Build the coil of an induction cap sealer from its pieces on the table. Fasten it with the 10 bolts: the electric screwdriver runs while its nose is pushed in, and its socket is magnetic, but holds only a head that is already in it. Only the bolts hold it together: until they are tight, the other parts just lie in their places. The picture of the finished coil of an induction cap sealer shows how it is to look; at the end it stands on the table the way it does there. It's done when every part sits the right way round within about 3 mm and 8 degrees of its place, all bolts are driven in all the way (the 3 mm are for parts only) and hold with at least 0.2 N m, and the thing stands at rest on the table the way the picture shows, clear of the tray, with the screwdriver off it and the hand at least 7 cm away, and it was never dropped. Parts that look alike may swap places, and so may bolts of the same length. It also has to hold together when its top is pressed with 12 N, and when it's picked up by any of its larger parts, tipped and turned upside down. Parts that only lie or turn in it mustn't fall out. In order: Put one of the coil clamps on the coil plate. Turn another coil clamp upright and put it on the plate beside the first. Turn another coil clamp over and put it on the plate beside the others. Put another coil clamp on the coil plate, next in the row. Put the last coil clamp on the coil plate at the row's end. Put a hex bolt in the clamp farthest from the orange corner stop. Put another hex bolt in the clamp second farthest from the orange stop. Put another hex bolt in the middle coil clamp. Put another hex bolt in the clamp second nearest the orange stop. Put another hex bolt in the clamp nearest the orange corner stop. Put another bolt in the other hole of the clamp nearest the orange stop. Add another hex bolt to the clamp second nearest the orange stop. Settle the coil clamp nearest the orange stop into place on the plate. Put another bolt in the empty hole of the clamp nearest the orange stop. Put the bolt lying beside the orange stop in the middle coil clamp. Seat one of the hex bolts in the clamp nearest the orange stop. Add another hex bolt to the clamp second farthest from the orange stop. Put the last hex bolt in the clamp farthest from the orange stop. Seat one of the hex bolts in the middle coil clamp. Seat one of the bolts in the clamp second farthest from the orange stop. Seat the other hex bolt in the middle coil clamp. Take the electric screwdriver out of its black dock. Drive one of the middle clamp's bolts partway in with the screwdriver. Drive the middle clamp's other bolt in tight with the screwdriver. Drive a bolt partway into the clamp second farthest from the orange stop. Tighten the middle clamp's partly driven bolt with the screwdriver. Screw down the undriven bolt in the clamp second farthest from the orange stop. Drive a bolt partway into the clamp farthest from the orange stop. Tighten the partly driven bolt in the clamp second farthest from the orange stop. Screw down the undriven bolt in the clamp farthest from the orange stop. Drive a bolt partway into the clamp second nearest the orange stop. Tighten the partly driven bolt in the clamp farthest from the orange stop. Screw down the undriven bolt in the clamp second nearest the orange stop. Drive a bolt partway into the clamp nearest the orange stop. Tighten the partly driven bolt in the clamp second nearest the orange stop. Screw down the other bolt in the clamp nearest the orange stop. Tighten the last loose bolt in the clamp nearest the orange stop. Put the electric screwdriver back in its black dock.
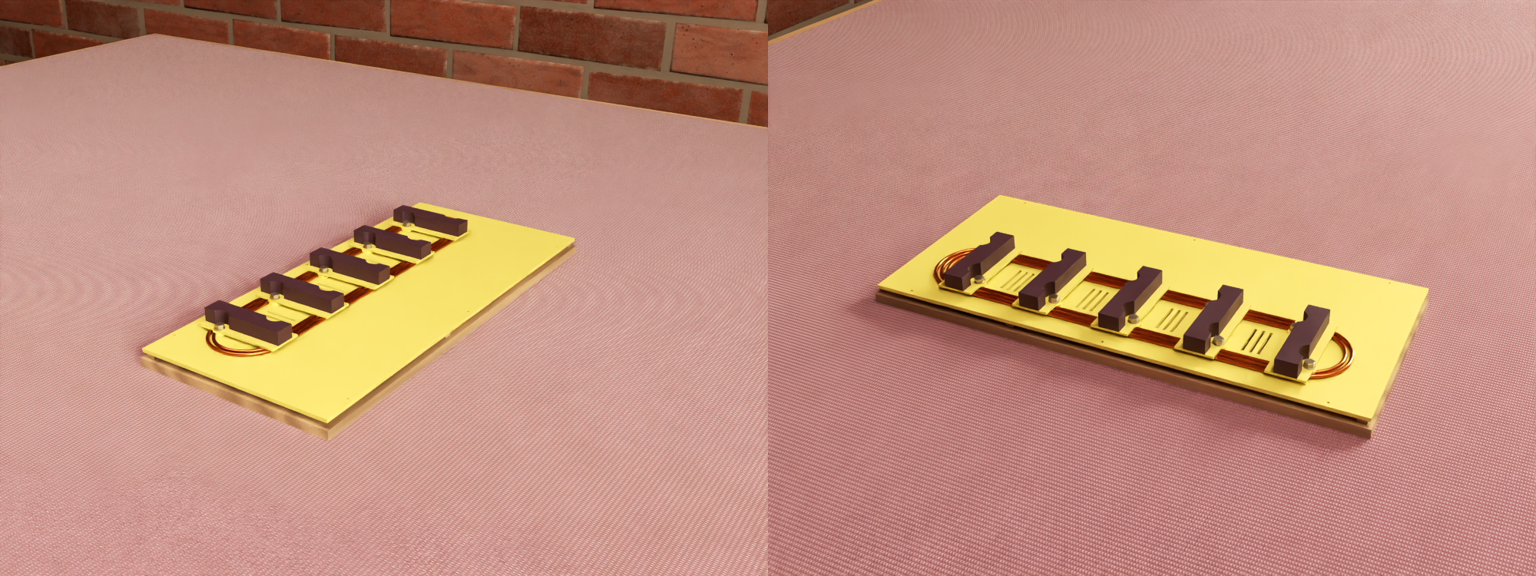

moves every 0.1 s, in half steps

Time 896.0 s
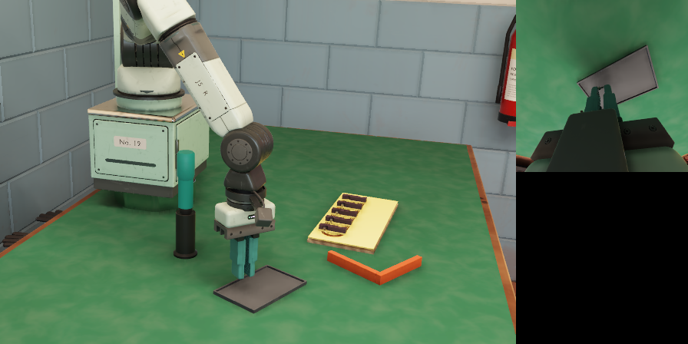C518 R498628506500600500589500546011e452506530

R506498497500558500500
R506500499500556500508
R504500499500556500500e515496505
R506500499500556500500
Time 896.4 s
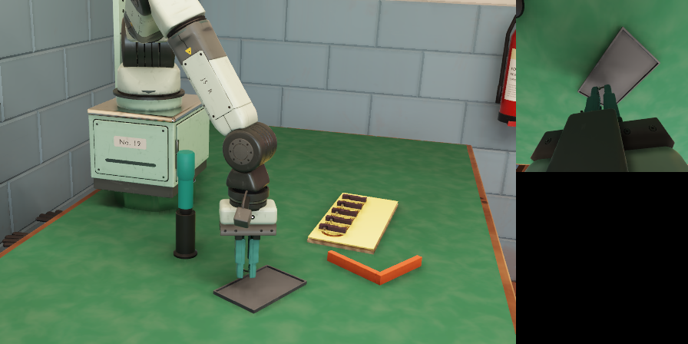C518 R499628506500600500600500505011e456504532

R504500497500556500508
R504500499500556500500
R504500501500556500500
R504500501500556500500
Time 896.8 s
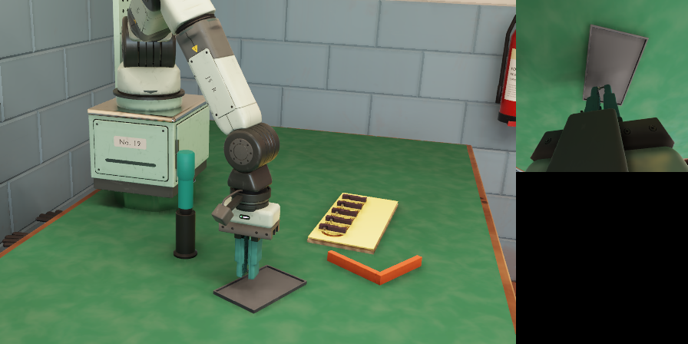C518 R500628506500600500593500463011e460503533

R504500501500554500500
R504502501500556500500
R505502503500558500500
R505502503500556500500
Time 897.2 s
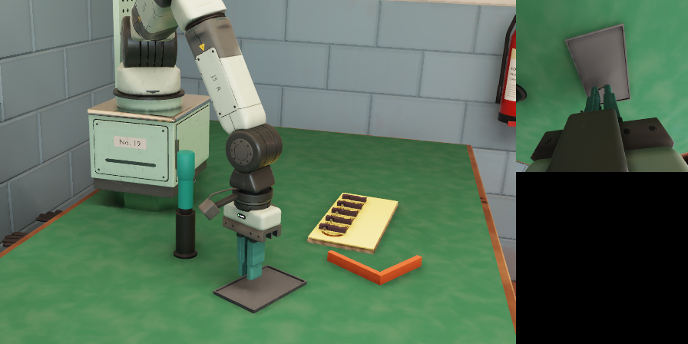C518 R501628506501600500568500427011e465502535

R503504504500556502500
R503504506500554502500
R505504505500554500500
R505504505500556500500
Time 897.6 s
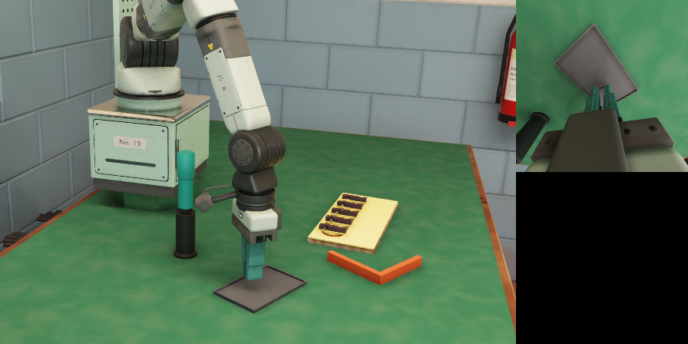C518 R502629507500600500533500405011e471501538

R505506505500556500500
R505506505500556500500
R505508505500556500500
R503508506500556500500
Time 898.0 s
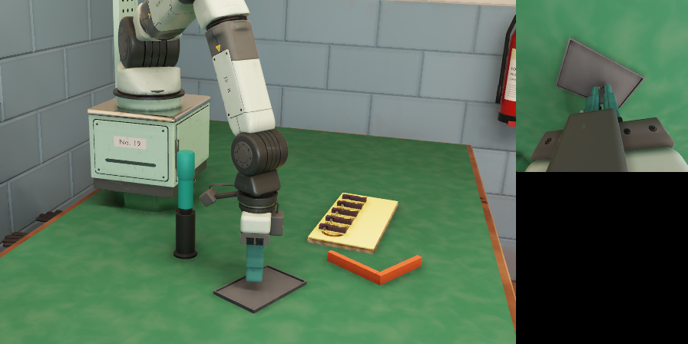C518 R503630508500600500490500400011e476501540

R503508506500556500500
R503510506500554500500
R503516504500546500500
R501518504500532500500
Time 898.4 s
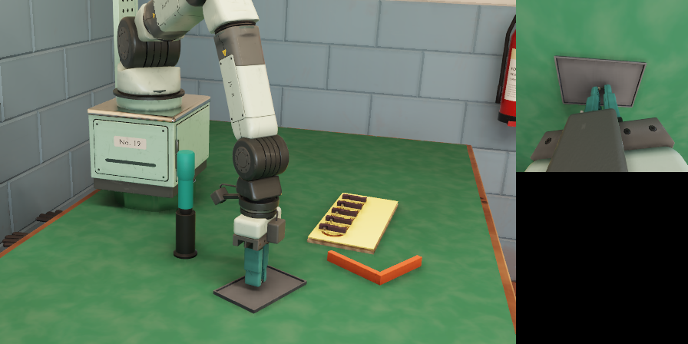C518 R503633509500600500454500411011e480503542

R498514502500514500500
R500510502
hold
hold
hold
